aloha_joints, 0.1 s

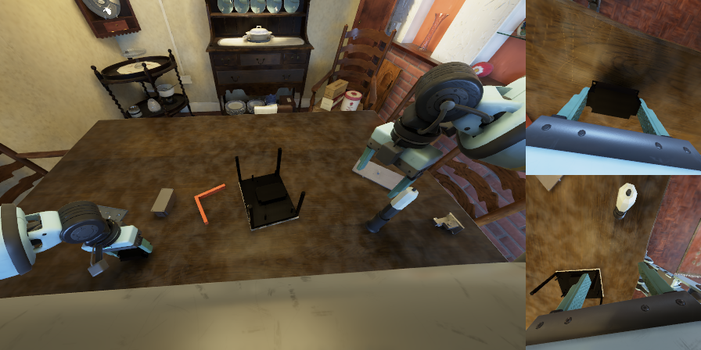R joints 101 64 -72 121 -87 101 125, 400 -301 292, 0 0 -100, -93 -38 0, 85. L joints 98 75 -115 118 70 -61 54, 345 388 52, 0 0 -100, -9 100 0, 80. Torso joints 470. Base. Camera 148 -5 625, 64 -4 -77, -6 -100 0
[1.706, 1.310, -2.004, 2.052, 1.215, -1.064, 0.934, 0.72, 1.758, 1.110, -1.256, 2.114, -1.514, 1.770, 2.181, 0.77, 0.470, 0.000, 0.000, 0.000]

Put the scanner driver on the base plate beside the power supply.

[1.707, 1.300, -2.001, 2.052, 1.216, -1.069, 0.925, 0.63, 1.758, 1.111, -1.256, 2.114, -1.514, 1.770, 2.180, 0.77, 0.470, 0.000, 0.000, 0.000]
